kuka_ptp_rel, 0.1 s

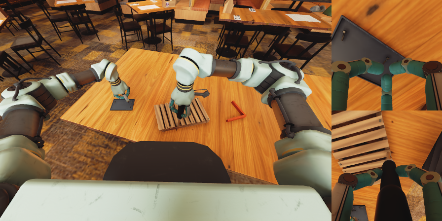R joints 86 24 -82 117 -132 119 82, 405 -59 165, 0 0 -100, -87 50 0, 22, tips 0 -16 146, 22 12 146, -13 8 146. L joints 77 42 -88 80 -127 88 -9, 588 277 46, 13 -5 -99, 91 -39 14, 12, tips 0 14 133, 12 -7 133, -12 -7 132. Torso joints 328. Base. Camera 95 3 593, 59 1 -81, 2 -100 0

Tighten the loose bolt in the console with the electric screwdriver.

R: PTP_REL {A1 0.06, A2 0.02, A3 0.03, A4 -0.03, A5 0.05, A6 0.03, A7 -0.06}
R: GRIP(7.2)
L: GRIP(11.4)
